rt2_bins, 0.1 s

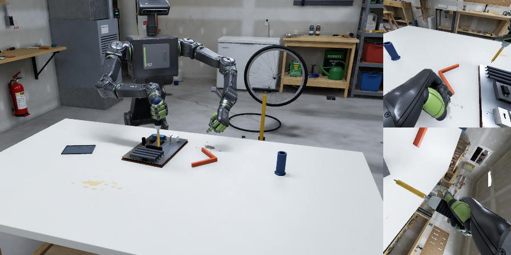R 729 -224 989, 62 -74 -25, 76 65 -4, 0, tips 65 96 78, 21 30 70, 5 29 61, -11 28 56, -27 37 70. L 638 96 857, -17 -61 -77, -98 15 10, 0, tips 21 -44 80, 17 -47 124, 6 -44 74, -10 -40 66, -22 -38 60. Base. Camera 2039 -587 1476, -86 36 -36, 39 92 0

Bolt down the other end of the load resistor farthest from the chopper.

0 127 129 125 128 128 128 254 128 128 128 128 128 128 128 128 128 128 128 128 128 128 128 128 128 128 128 128 128 255 128 128 128 128 128 128 128 128 128 128 128 128 128 128 128 128 128 128
